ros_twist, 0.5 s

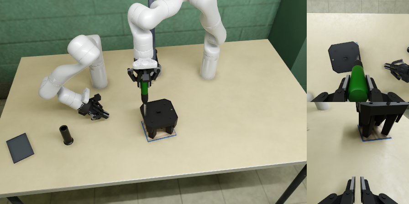R 360 -294 58, 0 72 -69, 100 0 0, 10. L 448 -89 338, -1 -1 -100, 0 -100 1, 31. Camera 1292 -143 1121, -68 7 -73, 12 99 -1

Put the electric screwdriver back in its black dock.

right_twist: {linear: {x: 0.000, y: 0.000, z: 0.000}, angular: {x: 0.00, y: 0.00, z: 0.00}}
right_gripper: {position: 0.010}
left_twist: {linear: {x: 0.001, y: -0.001, z: 0.004}, angular: {x: 0.00, y: 0.00, z: 0.00}}
left_gripper: {position: 0.000}
